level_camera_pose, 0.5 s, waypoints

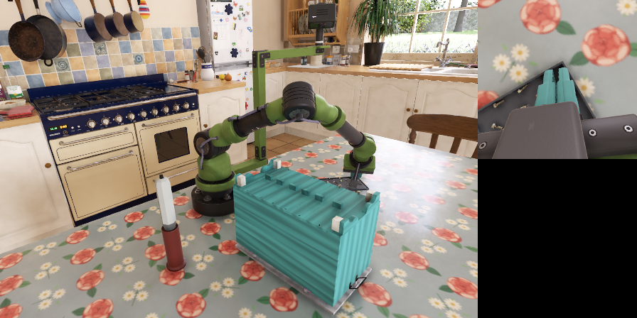R 403 479 935, 19 77 61, 95 0 -30, 6. Camera 500, -2 39 92, 100 5 0
R601620484519577561595500470006

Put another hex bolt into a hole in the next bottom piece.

R600612483520577560595500469000
